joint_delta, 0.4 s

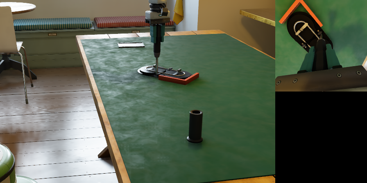R joints -69 75 116 114 115 73 22, 758 133 170, 1 -1 -100, -96 -28 0, 28. Torso joints 573. Base. Camera 331 -1610 578, 18 92 -34, 98 -19 0

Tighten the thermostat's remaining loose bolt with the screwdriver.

R500501500503499502497472
